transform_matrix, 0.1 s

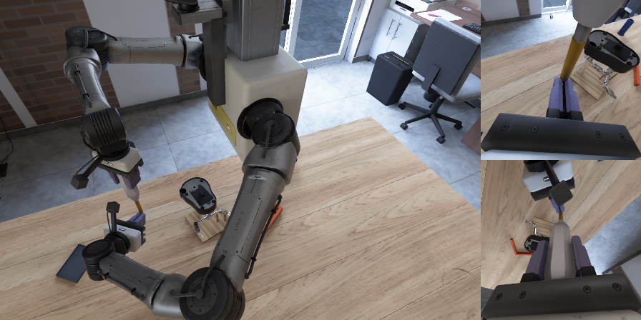R 401 123 1119, 0 -1 -100, 70 -72 0, 34. L 411 135 943, -59 -71 -40, -77 64 0, 1. Base. Camera 337 664 1701, -29 -61 -73, -91 41 2
right matrix: 0.715 0.699 -0.004 0.401 0.699 -0.715 -0.007 0.123 -0.008 0.002 -1.000 1.119; gripper: 0.034
left matrix: -0.256 -0.769 -0.585 0.411 -0.307 0.639 -0.705 0.135 0.917 -0.001 -0.400 0.943; gripper: 0.001
base: 0.000 0.000 0.000

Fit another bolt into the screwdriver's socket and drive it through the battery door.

right matrix: 0.715 0.699 -0.004 0.402 0.699 -0.715 -0.007 0.123 -0.008 0.002 -1.000 1.119; gripper: 0.000
left matrix: -0.232 -0.817 -0.528 0.410 -0.326 0.577 -0.749 0.136 0.917 -0.001 -0.400 0.943; gripper: 0.003
